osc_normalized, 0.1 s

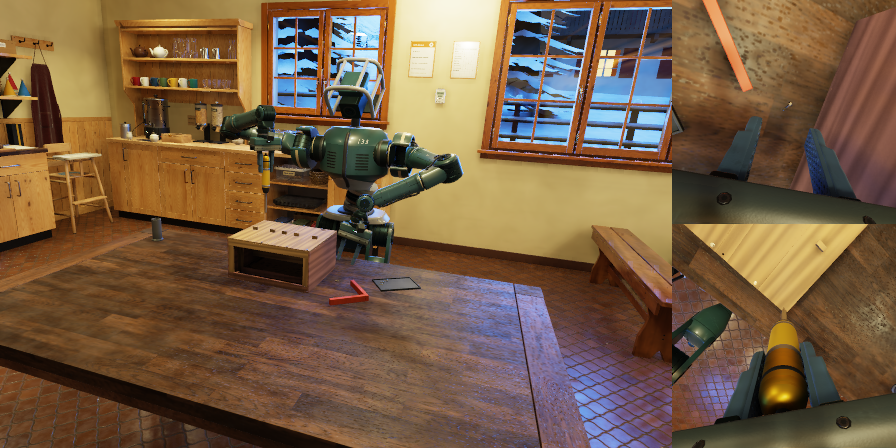R 314 -269 1114, 0 0 -100, 81 -59 0, 31. L 425 106 845, 19 -23 -95, 9 -96 25, 42. Base. Camera 1799 502 1369, -92 -29 -27, -32 95 5

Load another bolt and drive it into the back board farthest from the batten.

[0.000, 0.000, 0.000, 0.000, 0.000, 0.000, 1.00, -0.005, -0.007, -0.026, 0.023, -0.096, -0.237, 0.35, 0.000, 0.000, 0.000]
